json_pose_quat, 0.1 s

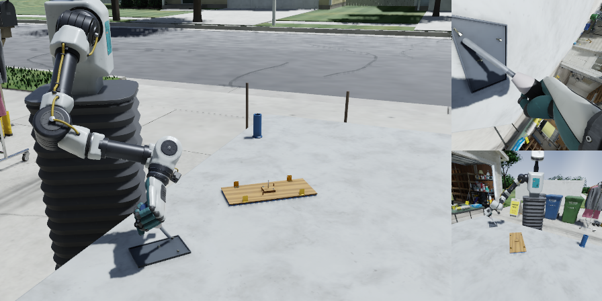R 171 -595 110, -81 -25 -53, 52 -73 -45, 0, tips 35 64 103, 20 38 67, 5 35 68, -9 32 63, -23 34 57. Base. Camera 330 -1601 692, 8 93 -35, 100 -9 -1
{"arm": {"position": [0.171, -0.595, 0.110], "rotation": [0.064, -0.796, -0.363, 0.480], "gripper": 0.000, "thumb": [0.035, 0.064, 0.103], "index": [0.020, 0.038, 0.067], "middle": [0.005, 0.035, 0.068], "ring": [-0.009, 0.032, 0.063], "little": [-0.023, 0.034, 0.057]}, "base": [0.000, 0.000, 0.000]}

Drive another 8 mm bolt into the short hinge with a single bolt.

{"arm": {"position": [0.163, -0.599, 0.099], "rotation": [0.134, -0.806, -0.357, 0.452], "thumb": [0.035, 0.065, 0.102], "index": [0.021, 0.047, 0.058], "middle": [0.005, 0.045, 0.062], "ring": [-0.010, 0.042, 0.051], "little": [-0.022, 0.043, 0.050]}}
